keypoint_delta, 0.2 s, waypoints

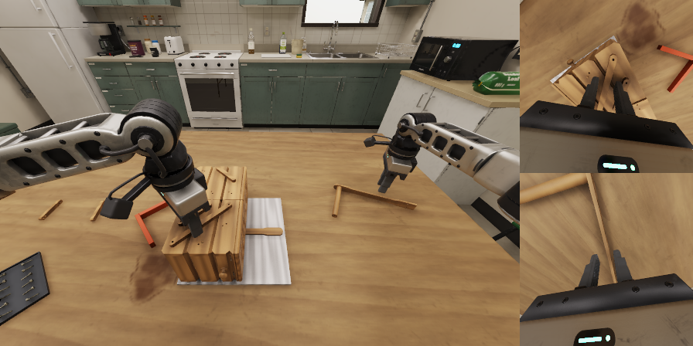R 398 412 450, 0 100 0, 40 0 92, 27. L -137 315 229, 0 100 0, -71 0 71, 28. Base. Camera 479, 0 62 78, 100 0 0

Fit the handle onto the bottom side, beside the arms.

R500500500 L504477504497500503504501496 B500500500
